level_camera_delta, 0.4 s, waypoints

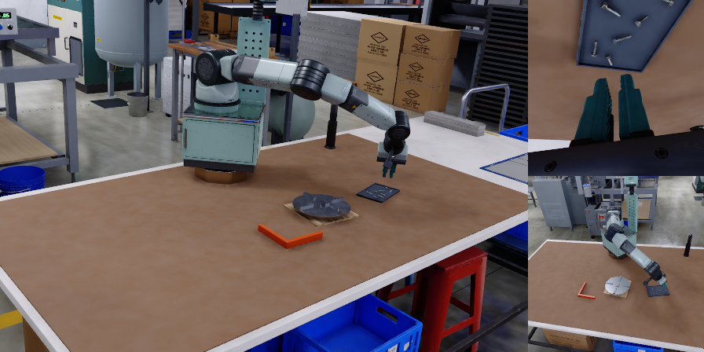R 473 666 1917, 8 87 48, -99 0 17, 12. Camera 739, 2 35 94, 100 -7 0

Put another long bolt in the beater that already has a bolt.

R511539523512492498500
